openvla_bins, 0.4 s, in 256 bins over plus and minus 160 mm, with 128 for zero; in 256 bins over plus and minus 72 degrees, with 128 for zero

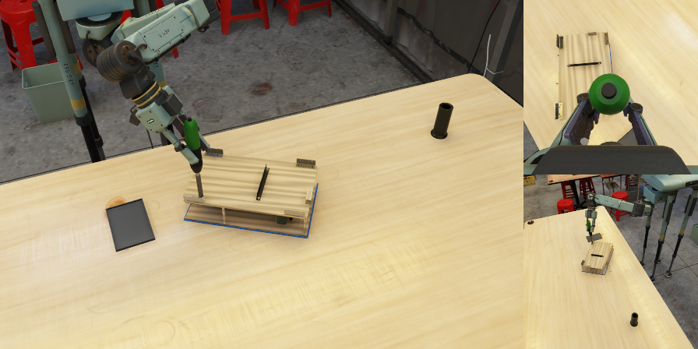R -150 -53 1129, 55 70 45, -30 67 -68, 30. Base. Camera 1713, -3 -73 -68

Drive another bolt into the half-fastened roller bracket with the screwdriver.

128 129 127 128 128 128 3 128 128 128
